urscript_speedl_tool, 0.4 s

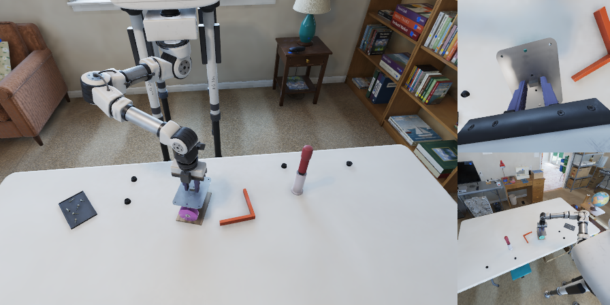R -139 743 604, 0 100 0, 98 0 -21, 28. Base. Camera 851, -1 69 73, 100 1 0

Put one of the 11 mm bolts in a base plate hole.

speedl(in_tool([-0.001, -0.016, -0.044, -0.02, 0.04, 0.25]), a=5)
rq_move(189)
set_base([0.000, 0.000, 0.000])
